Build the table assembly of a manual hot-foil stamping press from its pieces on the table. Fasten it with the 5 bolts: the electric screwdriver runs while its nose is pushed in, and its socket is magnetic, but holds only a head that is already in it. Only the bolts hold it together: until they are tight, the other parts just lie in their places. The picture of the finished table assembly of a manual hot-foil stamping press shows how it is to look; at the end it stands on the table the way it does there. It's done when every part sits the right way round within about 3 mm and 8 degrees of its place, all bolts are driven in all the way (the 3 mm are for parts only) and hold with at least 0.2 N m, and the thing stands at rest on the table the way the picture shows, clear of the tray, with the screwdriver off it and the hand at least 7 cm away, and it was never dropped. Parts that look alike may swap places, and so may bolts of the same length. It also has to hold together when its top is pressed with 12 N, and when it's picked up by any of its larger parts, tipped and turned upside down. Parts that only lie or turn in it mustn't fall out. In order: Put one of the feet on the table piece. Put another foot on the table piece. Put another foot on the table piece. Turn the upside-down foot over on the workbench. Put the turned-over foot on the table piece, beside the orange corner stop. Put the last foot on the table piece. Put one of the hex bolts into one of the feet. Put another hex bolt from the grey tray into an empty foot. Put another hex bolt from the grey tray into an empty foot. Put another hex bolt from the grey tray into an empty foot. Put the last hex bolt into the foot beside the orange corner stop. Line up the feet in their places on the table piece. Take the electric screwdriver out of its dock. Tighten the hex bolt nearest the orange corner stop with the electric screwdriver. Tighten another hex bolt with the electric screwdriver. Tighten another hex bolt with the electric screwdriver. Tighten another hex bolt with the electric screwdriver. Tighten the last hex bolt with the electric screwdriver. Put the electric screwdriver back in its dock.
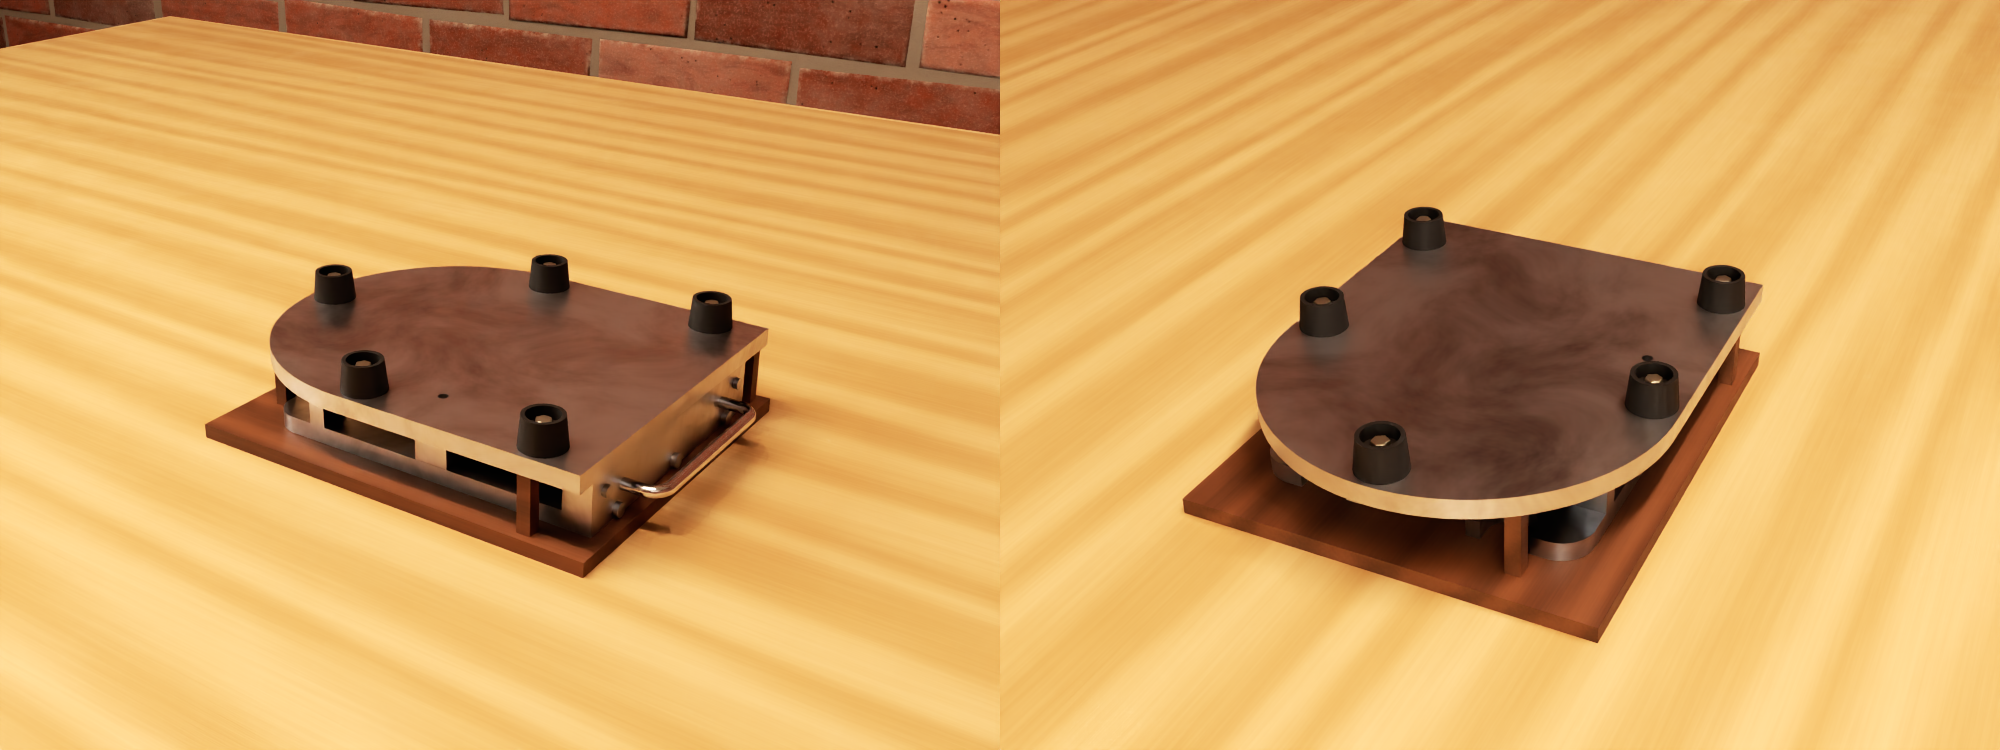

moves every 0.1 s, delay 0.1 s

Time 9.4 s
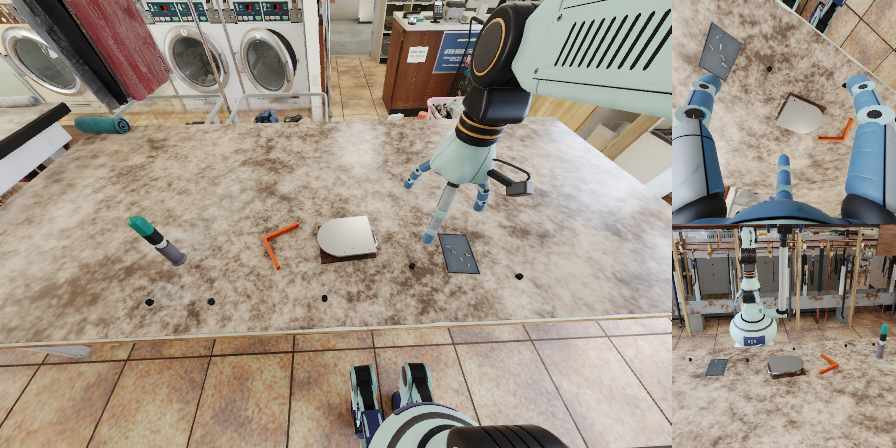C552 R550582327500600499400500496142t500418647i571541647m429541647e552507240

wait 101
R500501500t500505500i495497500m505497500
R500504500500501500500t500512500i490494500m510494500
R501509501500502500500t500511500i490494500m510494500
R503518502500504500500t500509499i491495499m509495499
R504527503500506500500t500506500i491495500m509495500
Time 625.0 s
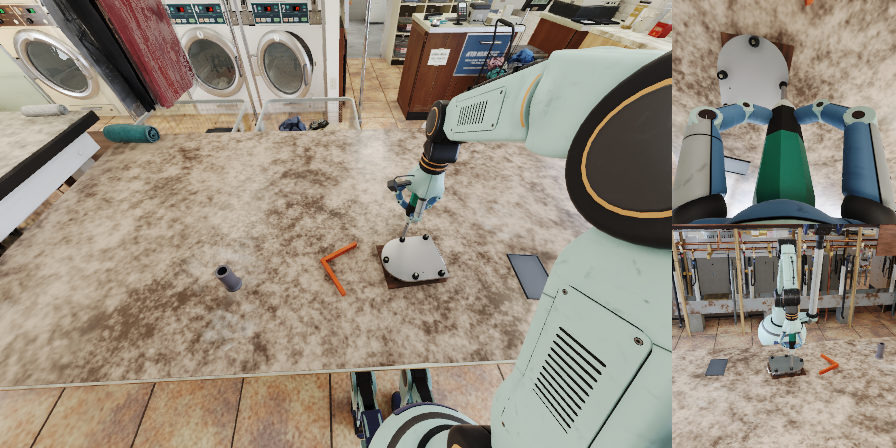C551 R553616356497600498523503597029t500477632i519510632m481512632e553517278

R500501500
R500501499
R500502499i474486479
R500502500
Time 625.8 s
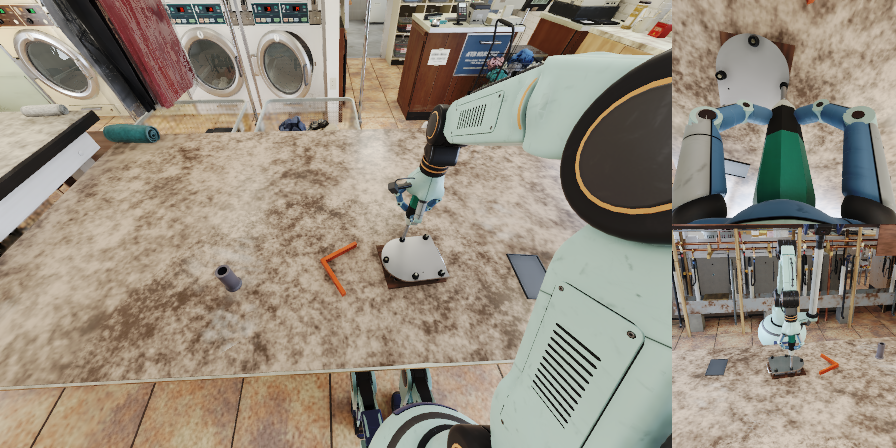C551 R554618356496600497523503597029t500477632i519510632m480512631e553517279

hold
hold
hold
hold
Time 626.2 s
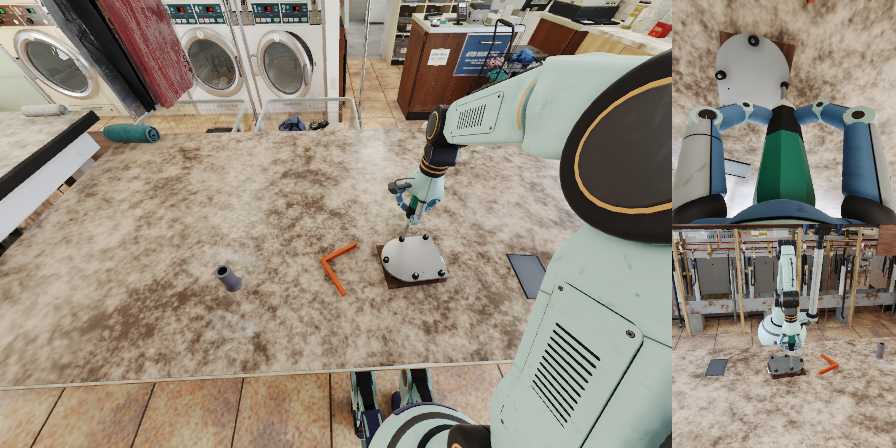C551 R554618356496600497523503597029t500477632i519510632m480512631e553517279

hold
R500503500
hold
hold
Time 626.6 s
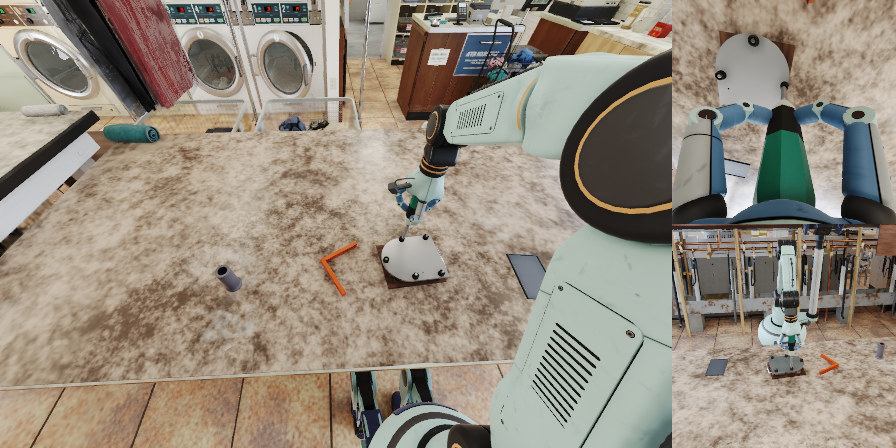C551 R554618356496600497523503597029t500477632i519510632m480512631e553517279

hold
hold
hold
hold
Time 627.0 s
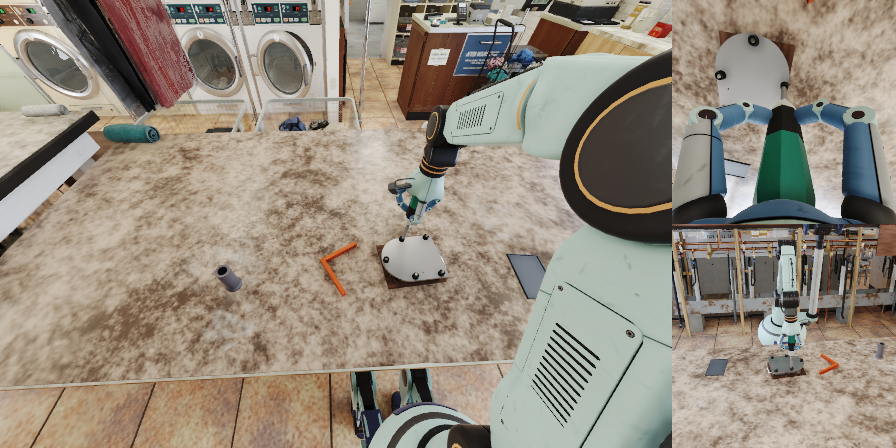C551 R554618356496600498523503597029t500477632i519510632m480512631e553517279

R499503500
hold
R499503499
R499503498
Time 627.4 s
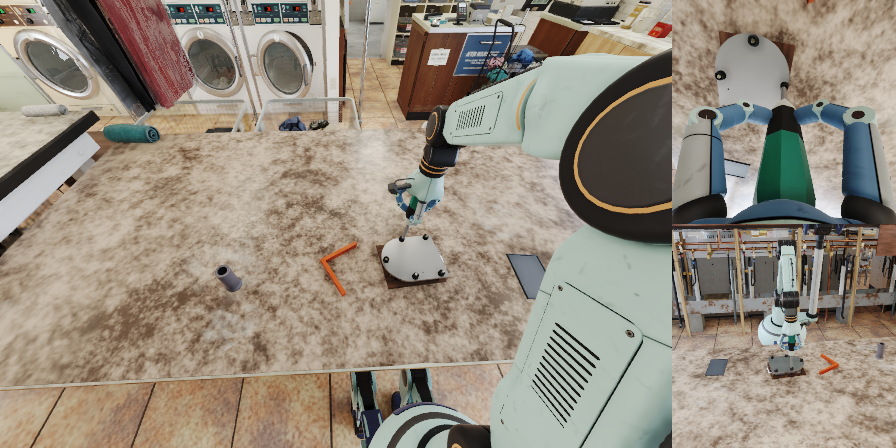C551 R554618356496600498523503597029t500477632i519510632m480512631e553517279

Rt500518487
hold
R499502500
hold
